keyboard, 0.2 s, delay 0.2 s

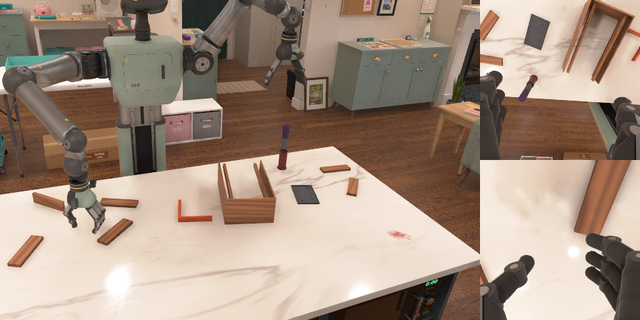R -485 886 1170, 2 100 -1, 100 -2 -9, 61, tips 0 -40 145, 23 39 147, 0 39 147, -23 39 147. L 198 461 1577, 0 100 0, -92 0 -38, 126, tips 0 76 145, 23 -74 147, 0 -74 147, -23 -74 147. Base. Camera 1729, 2 46 89, 100 -5 0

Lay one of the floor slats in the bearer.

R> d1 L> d1 f1 s1 B -19 -51 0.0
